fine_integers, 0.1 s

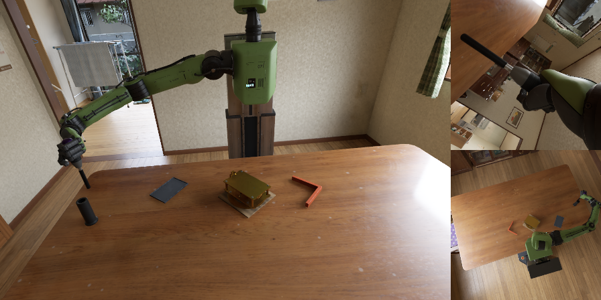R 489 -658 1078, 97 -26 -5, 26 97 -4, 0, tips 35 64 103, 20 37 68, 5 36 67, -10 33 61. Base. Camera 1102 -132 1440, -86 -1 -51, 2 100 -6
48931,-65782,107790,1821,16112,-2286,0,3497,6362,10319,1952,3715,6789,528,3621,6738,-973,3344,6110,0,0,0

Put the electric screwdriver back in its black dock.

48615,-66031,107908,1840,16151,-2302,0,3417,6552,10220,2011,4618,5693,502,4711,5991,-1082,4407,5262,-56,0,-21
